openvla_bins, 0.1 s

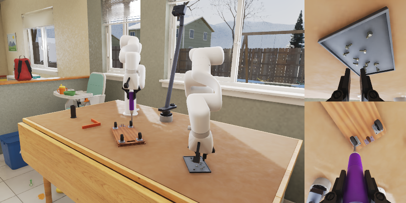R -139 -39 1434, -2 97 23, -97 -7 24, 32. L 226 246 987, 16 79 59, -92 -10 38, 17. Camera 500, 2 -98 -21

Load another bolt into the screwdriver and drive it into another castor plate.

127 128 129 128 128 128 0 128 128 128 128 128 128 48
